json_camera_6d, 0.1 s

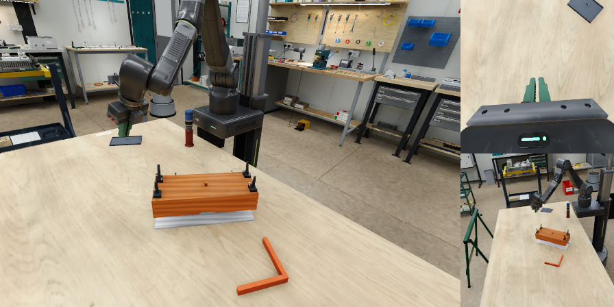R -345 -67 756, -43 67 61, 49 -39 78, 6. Base. Camera 552, 7 -88 -48
{"arm": {"position": [-0.345, -0.067, 0.756], "rotation": [-0.759, -0.632, 0.156, 0.488, -0.393, 0.780], "gripper": 0.006}, "base": [0.000, 0.000, 0.000]}

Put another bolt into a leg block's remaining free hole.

{"arm": {"position": [-0.345, -0.066, 0.755], "rotation": [-0.759, -0.632, 0.156, 0.488, -0.393, 0.780], "gripper": 0.000}, "base": [0.000, 0.054, 0.001]}
